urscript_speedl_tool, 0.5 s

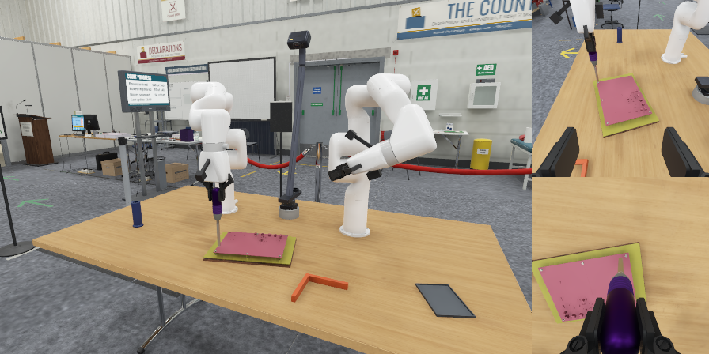R -173 304 1052, 0 100 -2, -94 1 35, 31. L 224 216 976, -81 43 40, 45 0 89, 80. Camera 547, 0 23 97, 100 1 0

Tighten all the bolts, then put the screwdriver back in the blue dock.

speedl(in_tool([0.001, 0.017, 0.027, 0.00, 0.00, 0.00]), a=5) # right
rq_move(255) # right
speedl(in_tool([0.000, 0.000, 0.000, 0.00, 0.00, 0.00]), a=5) # left
rq_move(25) # left
